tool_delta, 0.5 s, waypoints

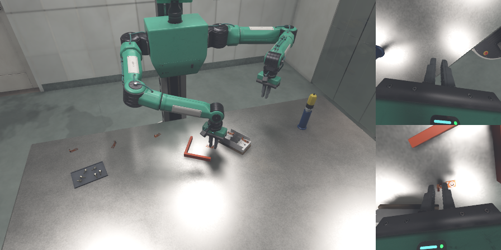R 121 925 919, -1 100 0, -88 0 48, 15. L 409 790 1162, 0 100 0, -77 -1 64, 11. Base. Camera 943, 0 65 76, 100 1 0

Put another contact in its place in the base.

R500500499500500500486 L501500500501500499500 B500500500
